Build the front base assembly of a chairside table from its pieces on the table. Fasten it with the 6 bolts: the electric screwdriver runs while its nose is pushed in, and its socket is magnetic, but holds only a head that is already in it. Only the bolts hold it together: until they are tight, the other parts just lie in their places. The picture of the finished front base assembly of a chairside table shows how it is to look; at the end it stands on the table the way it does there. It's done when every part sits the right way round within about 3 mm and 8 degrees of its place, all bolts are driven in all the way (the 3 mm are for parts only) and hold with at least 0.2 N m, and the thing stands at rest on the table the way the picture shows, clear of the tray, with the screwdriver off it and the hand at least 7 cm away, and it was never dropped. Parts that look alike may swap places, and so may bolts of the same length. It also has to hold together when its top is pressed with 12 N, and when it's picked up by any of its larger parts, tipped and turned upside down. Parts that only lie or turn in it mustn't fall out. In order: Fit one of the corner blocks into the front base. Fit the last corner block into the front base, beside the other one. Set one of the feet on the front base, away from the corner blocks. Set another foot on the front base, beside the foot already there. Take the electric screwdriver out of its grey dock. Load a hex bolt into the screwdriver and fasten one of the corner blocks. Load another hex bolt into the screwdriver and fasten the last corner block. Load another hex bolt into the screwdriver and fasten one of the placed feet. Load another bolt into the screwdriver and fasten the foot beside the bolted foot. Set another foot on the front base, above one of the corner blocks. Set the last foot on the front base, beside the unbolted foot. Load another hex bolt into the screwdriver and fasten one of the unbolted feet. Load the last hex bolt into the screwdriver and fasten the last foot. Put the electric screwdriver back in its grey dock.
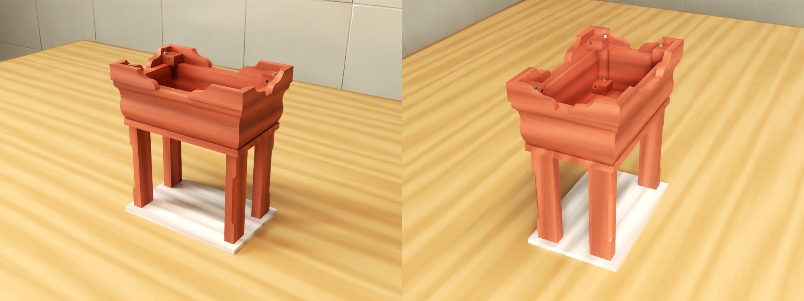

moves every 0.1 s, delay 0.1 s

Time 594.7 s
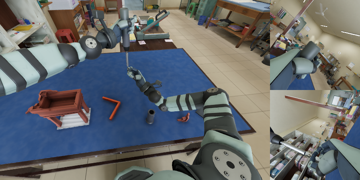C548 R488585360421439489485500599000t515533591i516543591m506537557r492535550e582590319 L503534361598492517517505402000t530445586i517470559m505470558r492473554e426531267 E477548

R499496498 Li501493487
R499495498500500501500
R499495498 Lm500491488
R500496498
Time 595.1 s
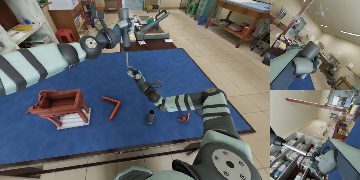C548 R488584359423437489485500599000t515533591i516543591m506537557r492535550e581591320 L503534361598492517517505402000t530445586i516470559m505470558r492473554e426531267 E477548

R500497499 Lr500489491
R500497499
R499497498
R499497498
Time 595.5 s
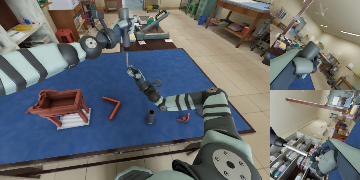C548 R488583360423437489485500599000t515533591i516543591m506537557r492535550e581590319 L503534361598492517517505402000t530445586i516470559m505470558r493473554e426531267 E477548

R499498498500500499500
R499498498501501498500 Lr499489491
R500498498502500496500
R500498498502500494500
